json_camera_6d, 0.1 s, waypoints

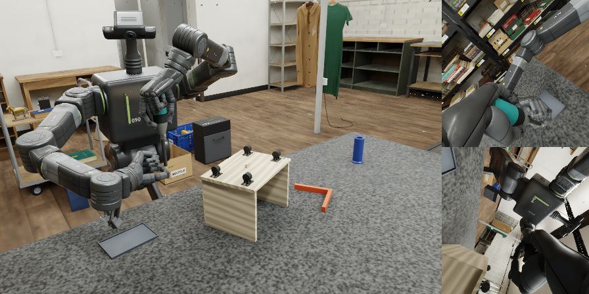R -146 64 962, 86 -7 50, -49 -36 79, 0, tips 18 39 106, 20 52 108, 6 44 67, -10 41 59, -22 41 53. L -163 -68 900, 7 94 33, 87 -21 44, 27, tips 14 -20 124, 23 -63 125, 6 -63 125, -11 -43 56, -22 -42 51. Base. Camera 600, -4 -93 -35
{"right": {"position": [-0.146, 0.064, 0.962], "rotation": [-0.127, 0.930, 0.346, -0.491, -0.362, 0.793], "gripper": 0.000, "thumb": [0.018, 0.039, 0.106], "index": [0.020, 0.052, 0.108], "middle": [0.006, 0.044, 0.067], "ring": [-0.010, 0.041, 0.059], "little": [-0.022, 0.041, 0.053]}, "left": {"position": [-0.163, -0.068, 0.900], "rotation": [-0.485, -0.257, 0.836, 0.872, -0.214, 0.440], "gripper": 0.027, "thumb": [0.014, -0.020, 0.124], "index": [0.023, -0.063, 0.125], "middle": [0.006, -0.063, 0.125], "ring": [-0.011, -0.043, 0.056], "little": [-0.022, -0.042, 0.051]}, "base": [0.000, 0.000, 0.000]}

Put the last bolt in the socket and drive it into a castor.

{"right": {"position": [-0.146, 0.064, 0.963], "rotation": [-0.127, 0.930, 0.346, -0.491, -0.362, 0.793], "gripper": 0.000, "thumb": [0.020, 0.052, 0.098], "index": [0.022, 0.039, 0.097], "middle": [0.006, 0.044, 0.065], "ring": [-0.010, 0.042, 0.057], "little": [-0.021, 0.041, 0.053]}, "left": {"position": [-0.162, -0.069, 0.906], "rotation": [-0.489, -0.256, 0.834, 0.870, -0.217, 0.443], "gripper": 0.013, "thumb": [0.013, -0.045, 0.118], "index": [0.021, -0.052, 0.121], "middle": [0.005, -0.052, 0.120], "ring": [-0.010, -0.043, 0.056], "little": [-0.021, -0.040, 0.052]}, "base": [0.000, 0.000, 0.000]}
